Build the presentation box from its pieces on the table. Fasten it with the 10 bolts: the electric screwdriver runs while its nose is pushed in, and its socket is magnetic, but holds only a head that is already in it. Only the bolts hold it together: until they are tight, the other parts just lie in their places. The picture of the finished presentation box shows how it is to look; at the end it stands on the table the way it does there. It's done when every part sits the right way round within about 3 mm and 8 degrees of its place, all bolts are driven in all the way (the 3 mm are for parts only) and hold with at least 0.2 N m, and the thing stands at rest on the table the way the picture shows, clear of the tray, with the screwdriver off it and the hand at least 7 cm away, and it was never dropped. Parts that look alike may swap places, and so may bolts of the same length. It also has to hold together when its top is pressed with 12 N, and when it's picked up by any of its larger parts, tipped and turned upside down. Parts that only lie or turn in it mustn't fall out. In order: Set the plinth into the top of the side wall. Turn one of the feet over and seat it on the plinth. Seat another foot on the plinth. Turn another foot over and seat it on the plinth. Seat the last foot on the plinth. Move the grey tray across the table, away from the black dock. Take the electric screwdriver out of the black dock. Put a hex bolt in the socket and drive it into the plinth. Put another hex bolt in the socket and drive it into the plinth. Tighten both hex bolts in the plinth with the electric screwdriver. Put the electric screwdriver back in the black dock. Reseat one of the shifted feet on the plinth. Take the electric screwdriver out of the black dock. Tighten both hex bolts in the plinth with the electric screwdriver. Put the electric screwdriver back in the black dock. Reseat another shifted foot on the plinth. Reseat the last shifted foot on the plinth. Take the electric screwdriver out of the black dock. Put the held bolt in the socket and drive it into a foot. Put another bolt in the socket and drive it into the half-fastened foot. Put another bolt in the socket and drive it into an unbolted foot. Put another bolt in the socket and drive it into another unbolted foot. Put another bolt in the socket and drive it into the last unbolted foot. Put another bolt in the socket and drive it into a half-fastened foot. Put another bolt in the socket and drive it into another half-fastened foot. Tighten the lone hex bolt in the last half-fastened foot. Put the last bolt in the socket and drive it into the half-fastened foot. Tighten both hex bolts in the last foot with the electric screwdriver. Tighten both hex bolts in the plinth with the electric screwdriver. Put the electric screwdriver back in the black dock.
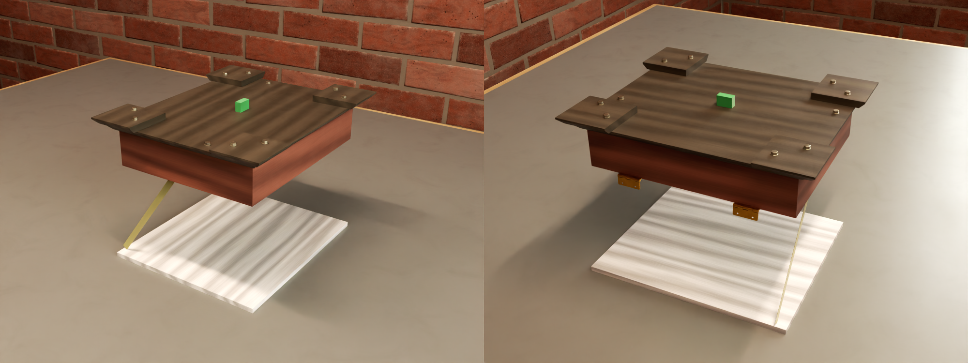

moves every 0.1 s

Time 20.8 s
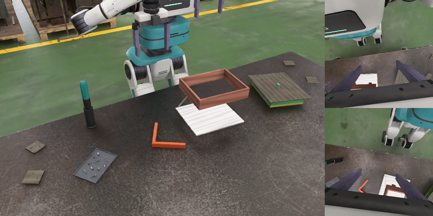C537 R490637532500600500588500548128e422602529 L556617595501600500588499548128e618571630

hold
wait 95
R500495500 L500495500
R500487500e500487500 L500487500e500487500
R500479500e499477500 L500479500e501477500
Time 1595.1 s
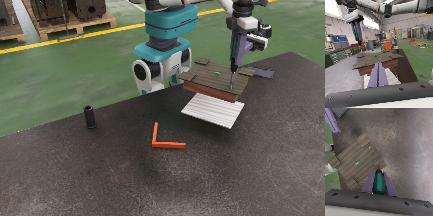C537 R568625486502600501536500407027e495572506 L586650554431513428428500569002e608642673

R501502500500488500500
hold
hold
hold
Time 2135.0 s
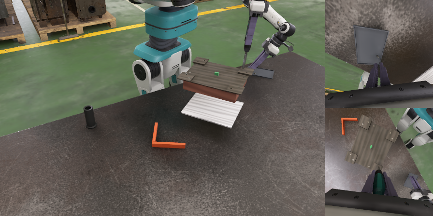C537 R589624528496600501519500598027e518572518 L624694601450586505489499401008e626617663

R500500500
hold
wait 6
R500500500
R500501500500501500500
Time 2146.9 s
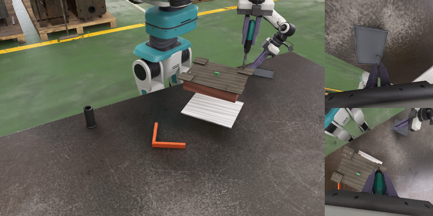C537 R590625528500600503598500479027e516572516 L624694601450586505489499401008e626617663

R500500500500534499500
R500500499501533500500
R500500499501533500500
R500500499500533500500e496495498
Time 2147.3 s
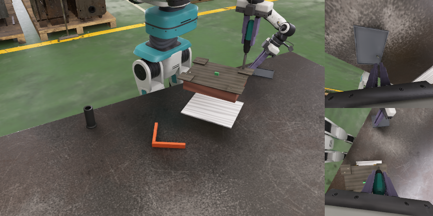C537 R589625527503600503575500434027e514571515 L624694601450586505489499401008e626617663

R500500499500533500500
R500501499500534500500
R500501499500534500500
R501501500500533500500
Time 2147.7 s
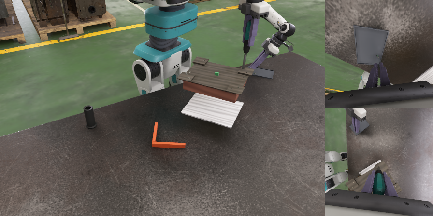C537 R589625527504600502532500405027e513570515 L624694601450586505489499401008e626617663

R501501500499533500500
R501500501499533500500
R500500500500533500500
R499500500500534500500
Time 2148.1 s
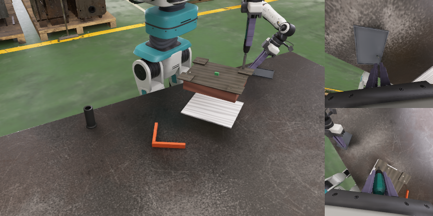C537 R589625527504600499482500402027e514568515 L624694601450586505489499401008e626617663

R499500500500534500500
R499500499500533500500
R499500499500533500500
R499500498500533500500
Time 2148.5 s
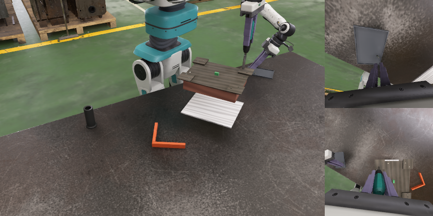C537 R589625527504600498436501424027e513567515 L624694601450586505489499401008e626617663

R500500499500533501500
R500501499500534501500
R500501500499534500500
R500501500499533500500e502494503
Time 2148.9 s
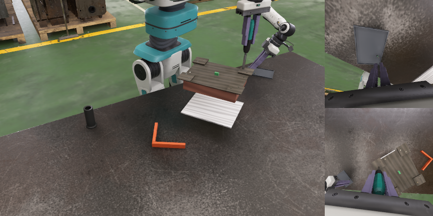C537 R589625527502600496406500465027e514566516 L624694601450586505489499401008e626617663

R500501500500533500500
R499501500500533500500
R499501501500533500500
R499501500500534500500
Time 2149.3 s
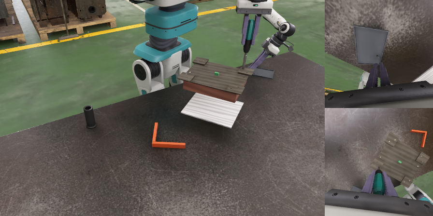C537 R589625527500600496401501516027e515564517 L624694601450586505489499401008e626617663

R499501500500534501500
R499501499500533501500
R499501500500533501500
R499501500500533500500
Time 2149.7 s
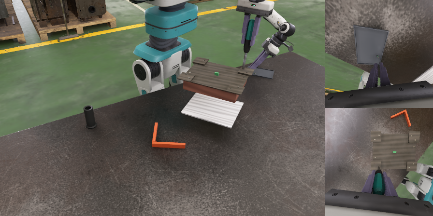C537 R589625527498600497422500563027e516564518 L624694601450586505489499401008e626617663

R499501501500529500500
R500501501500516501500
R500501501500505501500
hold
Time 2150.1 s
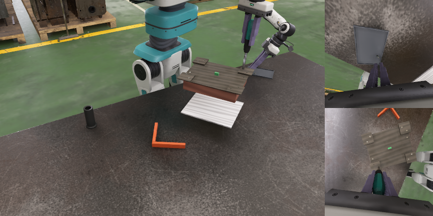C537 R589625528497600497437501578027e517563519 L624694601450586505489499401008e626617663

hold
hold
hold
hold
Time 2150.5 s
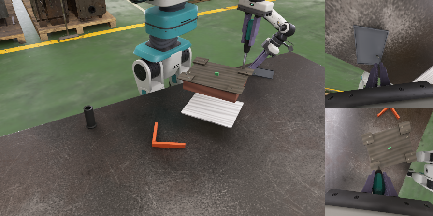C537 R589625528497600497437501578027e516563519 L624694601450586505489499401008e626617663

hold
hold
hold
hold
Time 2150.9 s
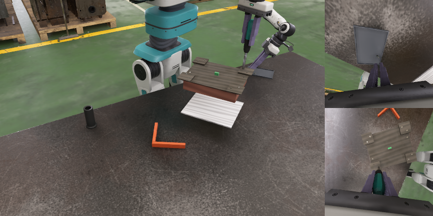C537 R589625528497600497437501578027e516563519 L624694601450586505489499401008e626617663

hold
hold
hold
hold
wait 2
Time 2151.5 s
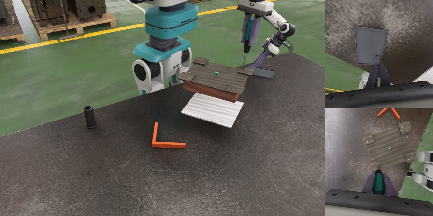C537 R589625528497600497437501578027e516563519 L624694601450586505489499401008e626617663

hold
hold
hold
hold
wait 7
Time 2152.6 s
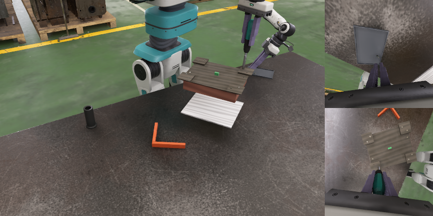C537 R589625528497600497437501578027e516563519 L624694601450586505489499401008e626617663

hold
hold
hold
hold
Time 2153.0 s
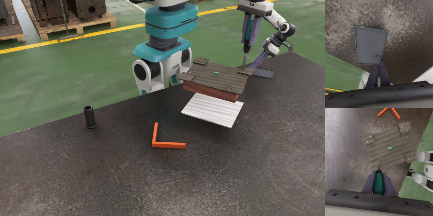C537 R589625528497600497437501578027e516563519 L624694601450586505489499401008e626617663

hold
hold
hold
hold
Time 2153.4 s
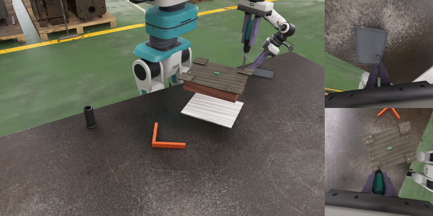C537 R589625528497600497437501578027e516563519 L624694601450586505489499401008e626617663

hold
hold
hold
hold
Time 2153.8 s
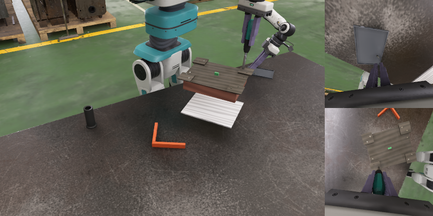C537 R589625528497600497437501578027e516563519 L624694601450586505489499401008e626617663

hold
hold
hold
hold
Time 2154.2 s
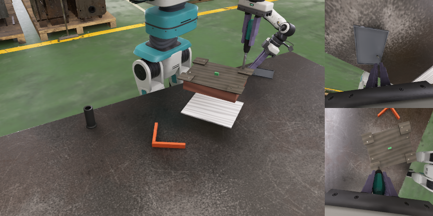C537 R589625528497600497437501578027e516563519 L624694601450586505489499401008e626617663

hold
hold
hold
hold
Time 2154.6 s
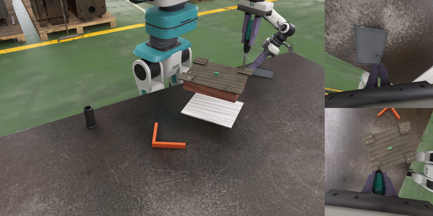C537 R589625528497600497437501578027e516563519 L624694601450586505489499401008e626617663

hold
R500500500
R500499500
R500497500
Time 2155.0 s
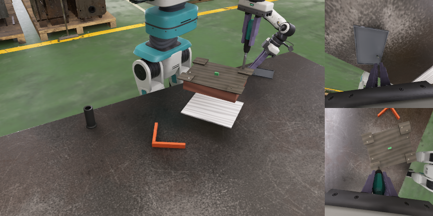C537 R589625528497600497437500578027e516563519 L624694601450586505489499401008e626617663

R500496500500497500500
R500494500500493500500
R499494500501480501500
R500497500502467501500
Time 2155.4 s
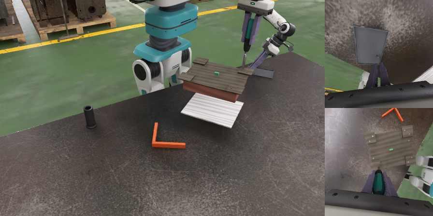C537 R588623528497600497426499567027e517563519 L624694601450586505489499401008e626617663

R501500500502458501500
R500500499501453501500
R500499500501451501500
R500499501502451501500
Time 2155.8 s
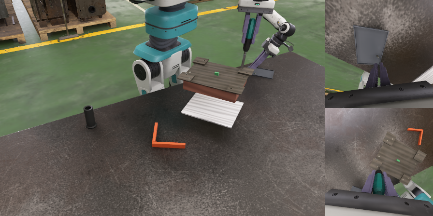C537 R588624527496600497400497504027e517565519 L624694601450586505489499401008e626617663

R500499501502451501500
R500499500502451501500
R500499499502450501500
R500499500502450501500
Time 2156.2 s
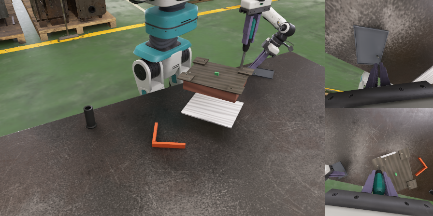C537 R588624527496600498425496434027e517566518 L624694601450586505489499401008e626617663

R500499500502451500500
R500499501502451500500
R500499501502451501500
R500499501502451501500
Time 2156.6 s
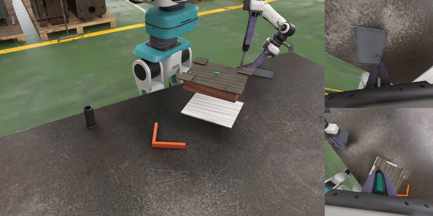C537 R589623527497600498491498400027e517568518 L624694601450586505489499401008e626617663

R500500500502450501500
R500500500502450501500
R500499500502451501500
R500499500502451501500
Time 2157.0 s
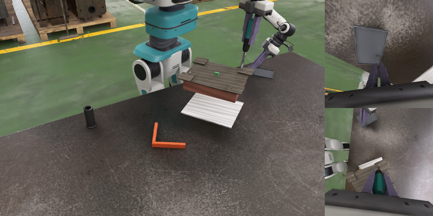C537 R589624527496600499562501421027e518569518 L624694601450586505489499401008e626617663

R500499500502451501500
R500499500503451500500
R500499501503450500500
R500499500502450500500
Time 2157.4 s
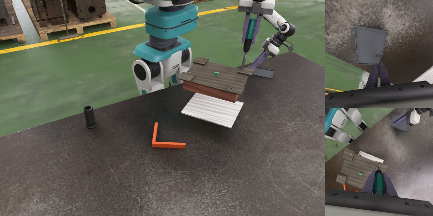C537 R589624527497600500599504486027e518571518 L624694601450586505489499401008e626617663

R501498500501451500500
R501498501502451501500
R500499501502450501500
R499500500502450500500
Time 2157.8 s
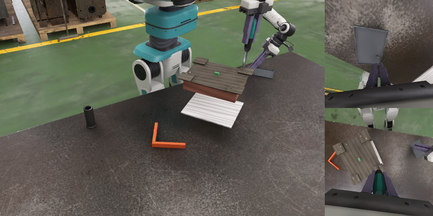C537 R589623528496600500582503558027e519571518 L624694601450586505489499401008e626617663

R499500499502451500500
R499499500502454500500
R500499501502464500500
R500500500501476500500
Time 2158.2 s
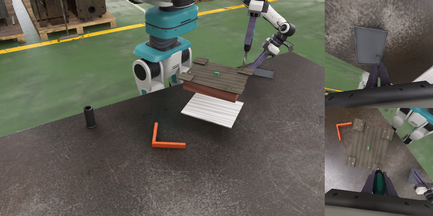C537 R589624528496600501528501596027e519572518 L624694601450586505489499401008e626617663

R500500500500487500500
hold
R500499500
hold
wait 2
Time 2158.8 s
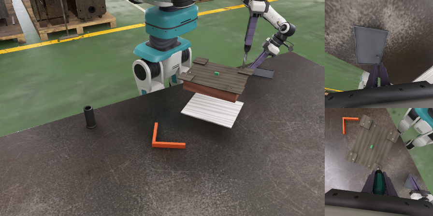C537 R589624528495600500517501599027e519572518 L624694601450586505489499401008e626617663

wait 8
R500500501
R500501501
R500502501500504500500
R500502501500517500500
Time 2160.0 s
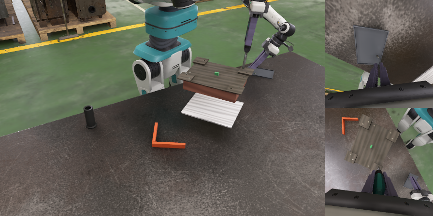C537 R589625528496600500520501598027e519573518 L624694601450586505489499401008e626617663

R500502501500528500500
R500502501501532499500e497498498
R500500501501533499500
R500500501500534500500
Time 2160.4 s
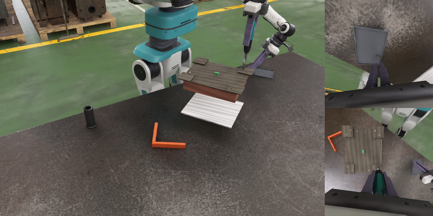C537 R589625528497600502562500579027e518572517 L624694601450586505489499401008e626618663

R501500501500534500500
R500500500501533500500
R500500499501533500500
R501500499500533500500
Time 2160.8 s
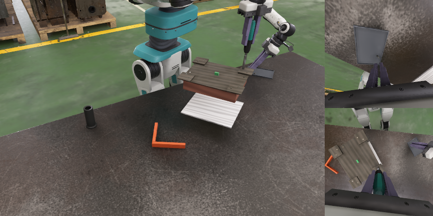C537 R589625528498600504593500538027e517572517 L624694601450586505489499401008e626618663

R501500500500533500500
R501500500500534500500
R501500500500534499500
R500500501500533499500
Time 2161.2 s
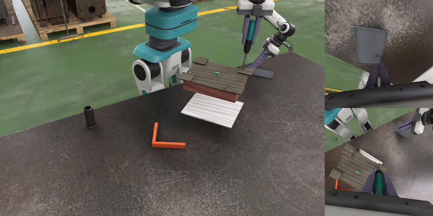C537 R590625528500600504599500487027e516572516 L624694601450586505489499401008e626618663

R500500500500533500500
R500500500500533500500
R500500499500534500500
R500500499500534500500
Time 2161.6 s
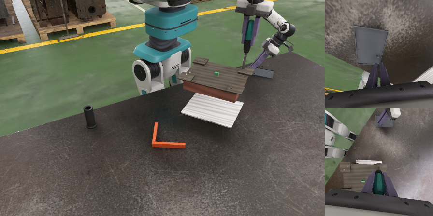C537 R590625527502600503580500440027e514571515 L624694601450586505489499401008e626618663

R500500498500533500500
R500500498500533500500
R500500499500533500500
R500500500500533500500
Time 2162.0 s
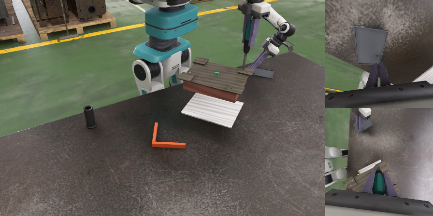C537 R589625527504600502540501408027e514571515 L624694601450586505489499401008e626618663

R500500500499534500500
R500500500500534500500
R499500500500533500500
R499499500500533500500
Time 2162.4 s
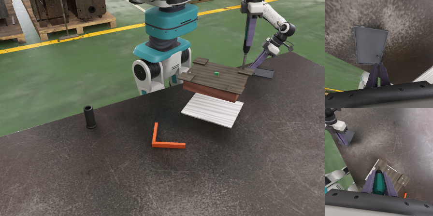C537 R589625527505600500490500401027e513569515 L624694601450586505489499401008e626618663

R499499500500533501500
R499499500500533501500
R499499499500534501500
R499499499500534500500
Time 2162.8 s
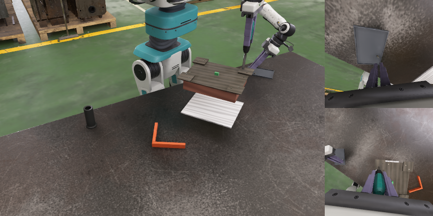C537 R589625527504600498442500419027e514568515 L624694601450586505489499401008e626618663

R500499499500533500500e502493503
R500500500500533501500
R501500501499533501500
R500500501499533500500
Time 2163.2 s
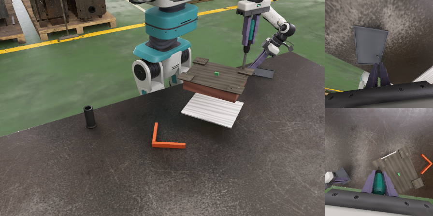C537 R589625527502600496409500457027e515566517 L624694601450586505489499401008e626618663

R499500501500533500500
R499500501500534500500
R498500501500534500500
R498500500500533500500
